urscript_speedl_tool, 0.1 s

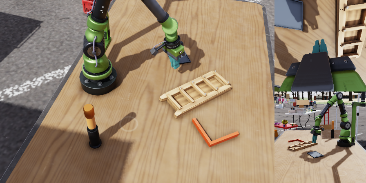R 183 811 899, 21 98 4, 57 -9 -82, 6. Camera 888, 1 74 67, 100 -1 0

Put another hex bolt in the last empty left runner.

speedl(in_tool([-0.150, 0.148, 0.004, 0.22, -1.00, 0.02]), a=5)
rq_move(241)
